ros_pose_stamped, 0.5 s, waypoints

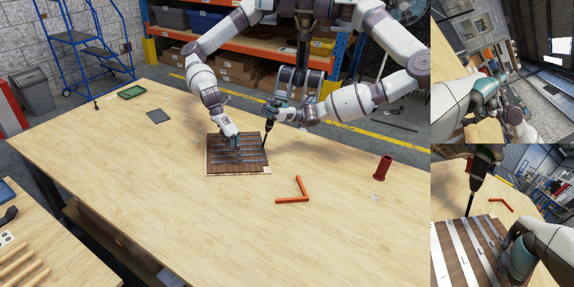R 677 -120 60, 0 1 -100, 49 87 1, 1, tips 24 43 133, 27 74 135, 8 54 93. L 565 -35 260, 0 -97 23, -100 -1 -4, 0, tips 84 -118 99, 31 -44 83, 7 -41 76. Base. Camera 1591 313 844, -70 -39 -60, -47 88 -3
right_pose: {position: {x: 0.6768, y: -0.1195, z: 0.0601}, orientation: {x: 0.251, y: 0.968, z: 0.003, w: 0.001}}
right_gripper: {position: 0.0006}
right_thumb: {thumb_x: 0.0240, thumb_y: 0.0430, thumb_z: 0.1333}
right_index: {index_x: 0.0269, index_y: 0.0735, index_z: 0.1350}
right_middle: {middle_x: 0.0081, middle_y: 0.0543, middle_z: 0.0926}
left_pose: {position: {x: 0.5646, y: -0.0352, z: 0.2602}, orientation: {x: 0.430, y: -0.447, z: 0.567, w: 0.542}}
left_gripper: {position: 0.0000}
left_thumb: {thumb_x: 0.0836, thumb_y: -0.1178, thumb_z: 0.0986}
left_index: {index_x: 0.0313, index_y: -0.0439, index_z: 0.0828}
left_middle: {middle_x: 0.0066, middle_y: -0.0411, middle_z: 0.0762}
base: {forward: 0.0000, left: 0.0000, turn_left: 0.000}

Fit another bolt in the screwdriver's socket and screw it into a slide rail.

right_pose: {position: {x: 0.6766, y: -0.1195, z: 0.0602}, orientation: {x: 0.251, y: 0.968, z: 0.003, w: 0.001}}
right_gripper: {position: 0.0000}
right_thumb: {thumb_x: 0.0241, thumb_y: 0.0430, thumb_z: 0.1333}
right_index: {index_x: 0.0269, index_y: 0.0734, index_z: 0.1349}
right_middle: {middle_x: 0.0080, middle_y: 0.0544, middle_z: 0.0928}
left_pose: {position: {x: 0.5683, y: -0.0433, z: 0.2552}, orientation: {x: 0.443, y: -0.447, z: 0.556, w: 0.542}}
left_thumb: {thumb_x: 0.0832, thumb_y: -0.1179, thumb_z: 0.0987}
left_index: {index_x: 0.0314, index_y: -0.0461, index_z: 0.0800}
left_middle: {middle_x: 0.0072, middle_y: -0.0438, middle_z: 0.0735}
base: {forward: 0.0007, left: 0.0005, turn_left: 0.000}
